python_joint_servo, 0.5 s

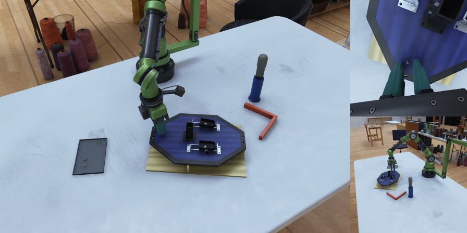R joints 13 32 -20 101 4 65 32, 383 -174 71, 1 15 -99, 100 -7 0, 20. Camera 1015 -469 768, -64 36 -68, 49 87 -1
arm.servo_j([0.225, 0.556, -0.348, 1.757, 0.075, 1.128, 0.561])
arm.gripper.move(0.020)

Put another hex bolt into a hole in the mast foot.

arm.servo_j([0.631, 0.796, -0.132, 1.494, 0.146, 1.754, 0.070])
